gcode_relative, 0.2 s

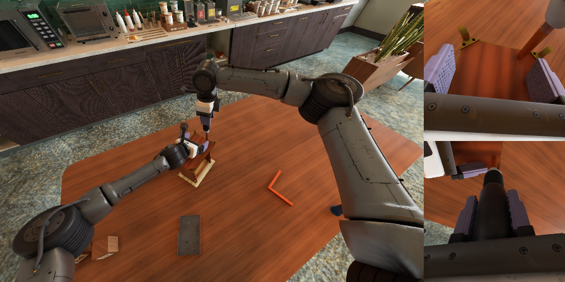R 598 -203 353, 0 1 -100, 73 -69 -1, 34. L 615 -150 212, 50 -74 -45, -83 -56 0, 94. Base. Head -27 54. Camera 226 -33 759, 52 -27 -81, -45 -89 0

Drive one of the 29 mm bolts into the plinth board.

T1 G91 G1 X-0.5 Y0.1 Z0.0 A0.0 B0.0 C0.0 S0.0
